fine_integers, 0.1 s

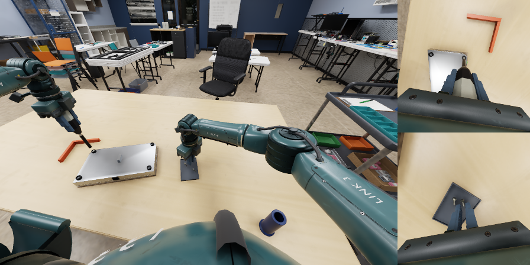R 474 115 28, -1 0 -100, 89 -46 -1, 10. L 436 579 198, 0 0 -100, 97 23 0, 33. Base. Head 10 41. Camera 113 15 523, 74 13 -66, 17 -98 0
47376,11509,2758,-26759,-16366,93,1001,43622,57888,19830,19512,24594,-10,3295,0,0,0,1743,7146

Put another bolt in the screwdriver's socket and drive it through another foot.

47384,11491,2203,-26760,-16371,63,1001,43608,57860,19960,19512,24594,-3,0,0,-7,0,1714,7146
